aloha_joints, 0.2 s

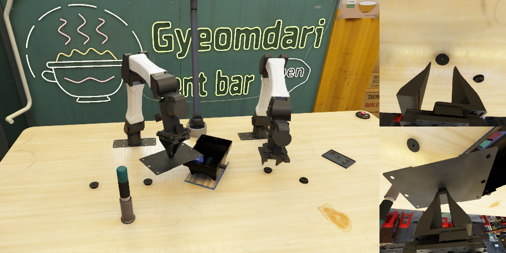R joints 26 12 83 68 89 -4, 382 -147 155, 26 14 -95, -49 87 0, 17. L joints 10 8 113 53 90 -1, 335 250 43, 10 -2 -99, 19 98 0, 52. Camera 1266 -185 761, -86 10 -49, 12 99 1
[0.178, 0.141, 1.976, 0.919, 1.565, -0.011, 0.69, 0.445, 0.216, 1.441, 1.181, 1.556, -0.062, 0.23]

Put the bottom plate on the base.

[0.178, 0.141, 1.976, 0.919, 1.565, -0.011, 0.69, 0.553, 0.273, 1.358, 1.210, 1.548, -0.100, 0.10]
